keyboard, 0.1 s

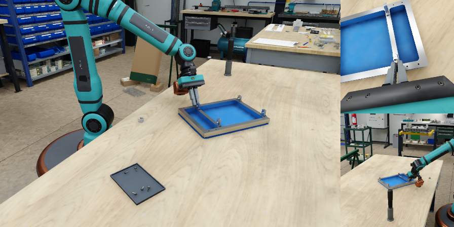R 116 474 1069, 21 84 -50, -92 -1 -39, 6. Base. Camera 518, 0 44 90, 100 0 0

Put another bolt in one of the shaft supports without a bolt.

> d1 f1 x6
